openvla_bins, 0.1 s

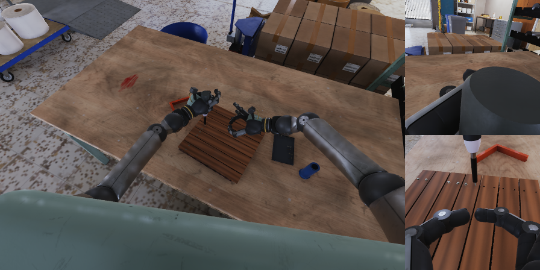R 118 -47 803, -87 -4 50, 32 -81 49, 5, tips 0 -12 129, 23 103 129, 0 10 131, -23 101 131. L 61 -185 766, 74 -59 32, 67 62 -41, 0, tips 0 -2 137, 23 31 53, 0 17 78, -23 34 49. Base. Camera 768, 0 -52 -86

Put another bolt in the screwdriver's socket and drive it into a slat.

128 128 128 128 128 128 10 128 128 128 128 128 128 128 128 128 128 128 128 126 129 127 128 128 128 0 128 128 128 128 128 128 128 129 127 128 128 128 128 128 128
